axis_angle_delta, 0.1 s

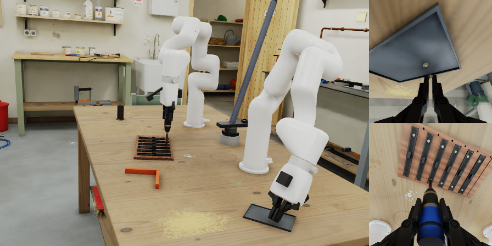R 368 61 174, 1 -1 -100, 5 -100 1, 31. L 240 735 41, 48 12 -87, -23 97 1, 6. Camera 873 1490 560, -37 -89 -27, -93 36 7

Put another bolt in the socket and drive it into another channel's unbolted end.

right position: 0.0 0.0 0.1; gripper: 0.0
left position: 0.9 -2.0 1.3; rotation: 0.02 0.27 -0.96 9.5; gripper: 0.4
